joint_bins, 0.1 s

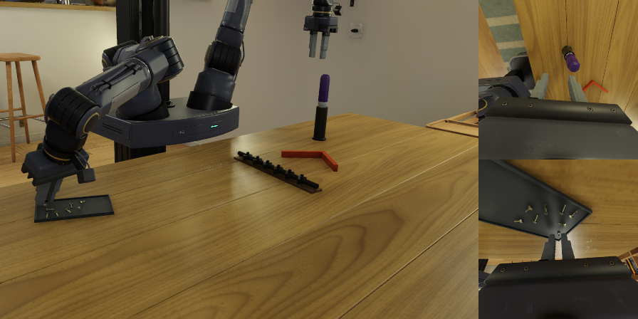R joints 16 76 -86 51 40 86 108, 389 -610 25, -49 -8 -87, 17 -99 0, 11. L joints -33 1 -41 97 -20 80 -105, 372 337 283, -1 -1 -100, 98 -18 -1, 38. Torso joints 453. Base. Camera 1264 -976 397, -65 70 -30, 72 69 5

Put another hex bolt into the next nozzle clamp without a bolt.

126 131 123 131 132 127 122 25 128 128 128 128 128 128 128 89 128 128 128 128
